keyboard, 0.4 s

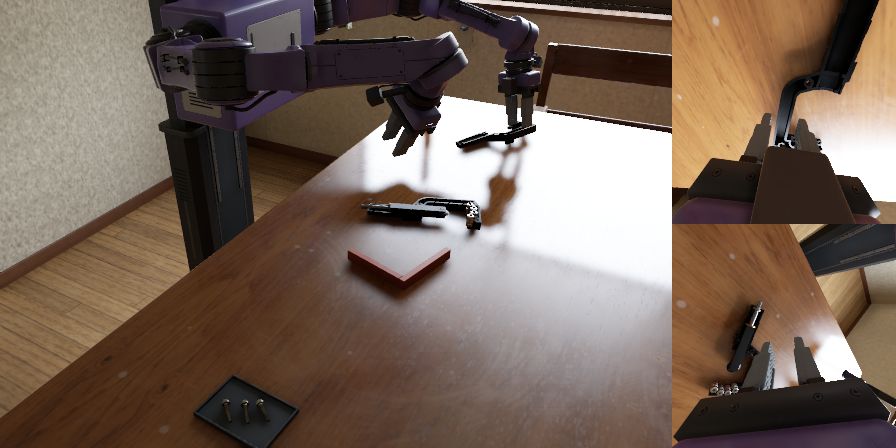R 109 439 1000, -25 86 44, -43 -50 75, 30. L 463 546 1368, 13 98 -16, -54 20 82, 36. Camera 600, -1 53 85, 100 1 0

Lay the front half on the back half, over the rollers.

L> d2 f18 s3
